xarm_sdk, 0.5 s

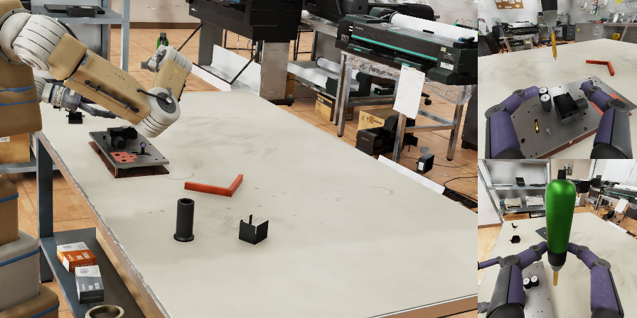R 589 -75 1034, 66 70 -27, 72 -69 -1, 27, tips 0 -22 145, 0 22 146. L 489 21 896, 68 -70 -22, -72 -70 -1, 67, tips 0 48 146, 0 -36 138. Base. Camera -827 -1481 1457, 75 58 -33, 63 -77 8
right.set_servo_cartesian([589.4, -74.7, 1034.2, -177.3, -74.1, 43.8])
right.set_gripper_position(181)
right.move_thumb(0.0, -21.8, 145.3)
right.move_index(0.0, 21.6, 145.9)
left.set_servo_cartesian([488.6, 21.0, 896.0, -178.3, -77.1, -47.5])
left.set_gripper_position(452)
left.move_thumb(0.0, 47.5, 146.1)
left.move_index(0.0, -36.2, 137.7)
base.move(0.0, 0.0, 0.0)

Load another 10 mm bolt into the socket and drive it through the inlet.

right.set_servo_cartesian([593.1, -74.6, 1034.6, -177.1, -74.2, 42.5])
right.set_gripper_position(81)
right.move_thumb(0.0, 5.9, 132.3)
right.move_index(0.0, -17.6, 124.6)
left.set_servo_cartesian([487.8, 18.2, 897.3, -180.6, -80.0, -44.5])
left.set_gripper_position(345)
left.move_thumb(0.0, 35.5, 134.3)
left.move_index(0.0, -31.5, 130.4)
base.move(0.0, -0.1, 0.0)
